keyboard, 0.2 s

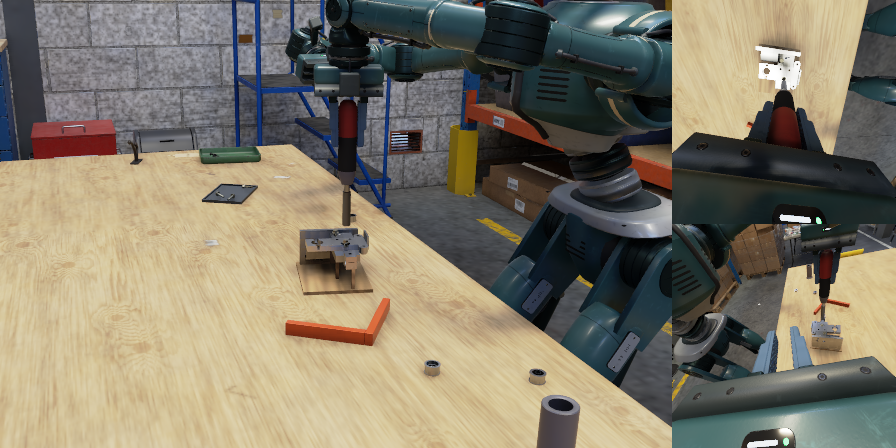R 23 212 1510, 45 33 -83, -88 -1 -48, 19. L 22 257 1248, 0 100 0, 100 0 4, 31. Base. Camera 1267, 0 31 95, 100 -1 0

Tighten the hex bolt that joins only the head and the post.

L> a1 f10 w3 x30
